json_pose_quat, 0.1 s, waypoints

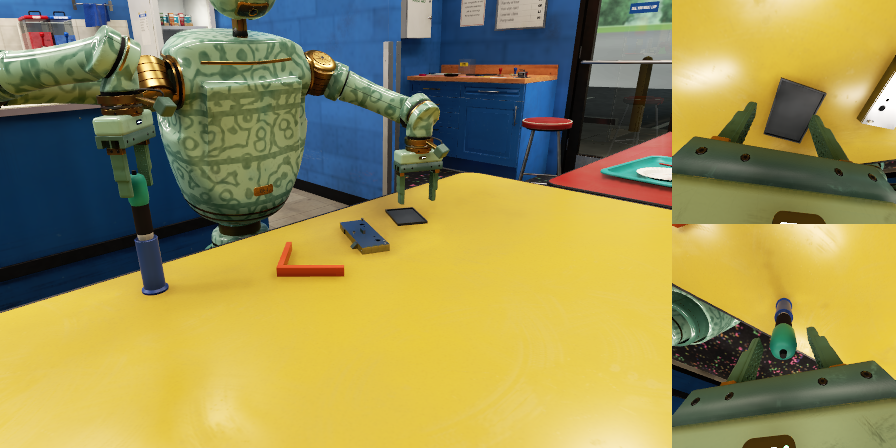R 392 -390 205, 0 0 -100, 71 -70 0, 62. L 478 253 59, -1 0 -100, -42 -91 0, 74. Base. Camera 1215 -626 411, -72 60 -35, 65 76 -3
{"right": {"position": [0.392, -0.390, 0.205], "rotation": [0.002, -0.923, -0.386, 0.001], "gripper": 0.062}, "left": {"position": [0.478, 0.253, 0.059], "rotation": [0.001, -0.977, 0.214, 0.005], "gripper": 0.074}, "base": [0.000, 0.000, 0.000]}

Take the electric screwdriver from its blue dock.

{"right": {"position": [0.391, -0.390, 0.167], "rotation": [-0.002, -0.921, -0.391, 0.004]}}
